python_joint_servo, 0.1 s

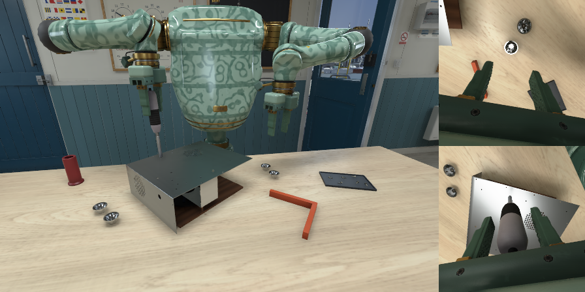R joints 85 59 -84 132 -132 112 -30, 351 -230 255, -1 -1 -100, -91 41 1, 54. L joints 85 43 -99 121 106 -95 135, 369 158 176, -4 -2 -100, -47 88 0, 54. Torso joints 371. Base. Camera 981 -118 364, -93 12 -35, 14 99 -1
right.servo_j([1.486, 1.030, -1.470, 2.299, -2.310, 1.954, -0.520])
right.gripper.move(0.054)
left.servo_j([1.482, 0.753, -1.729, 2.103, 1.853, -1.662, 2.362])
left.gripper.move(0.054)
torso.move(0.371)
base.move(0.000, 0.000, 0.000)

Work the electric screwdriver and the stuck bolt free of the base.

right.servo_j([1.458, 1.035, -1.440, 2.301, -2.321, 1.960, -0.372])
